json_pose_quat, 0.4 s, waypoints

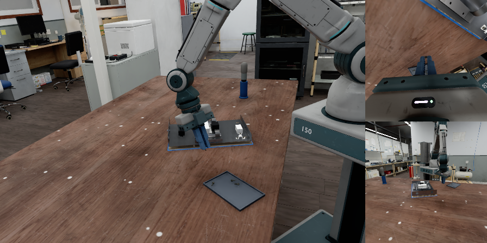R 421 -253 68, -14 30 -94, -99 0 15, 6. Base. Camera 864 394 497, -45 -80 -40, -85 52 -7
{"arm": {"position": [0.421, -0.253, 0.068], "rotation": [0.053, -0.690, 0.705, 0.158], "gripper": 0.006}, "base": [0.000, 0.000, 0.000]}

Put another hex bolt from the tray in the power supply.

{"arm": {"position": [0.411, -0.339, 0.072], "rotation": [-0.049, -0.586, 0.809, 0.009], "gripper": 0.004}}
